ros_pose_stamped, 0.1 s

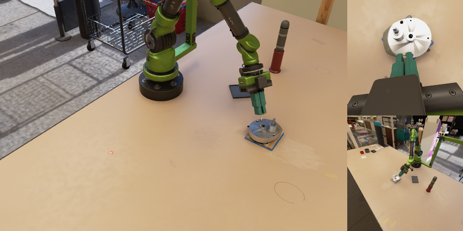R 393 51 68, 50 -25 -83, -43 -90 1, 6. Camera 749 -820 841, -48 57 -66, 77 64 0
pose: {position: {x: 0.3931, y: 0.0510, z: 0.0679}, orientation: {x: 0.933, y: -0.212, z: 0.282, w: 0.070}}
gripper: {position: 0.0061}

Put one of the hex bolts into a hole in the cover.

pose: {position: {x: 0.3932, y: 0.0510, z: 0.0660}, orientation: {x: 0.933, y: -0.212, z: 0.282, w: 0.070}}
gripper: {position: 0.0000}
